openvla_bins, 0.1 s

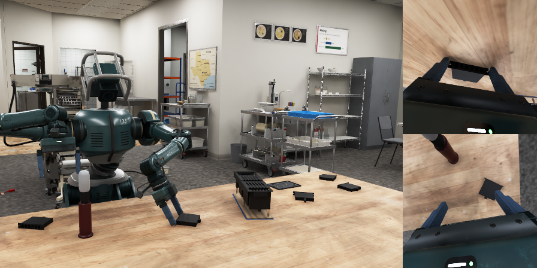R -496 135 1263, 11 99 -9, -87 5 -50, 110. L -92 303 1318, 45 89 3, 19 -13 97, 93. Base. Camera 502, 2 -99 -14

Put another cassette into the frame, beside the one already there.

128 128 128 128 128 128 255 128 126 128 128 128 128 185 128 128 128
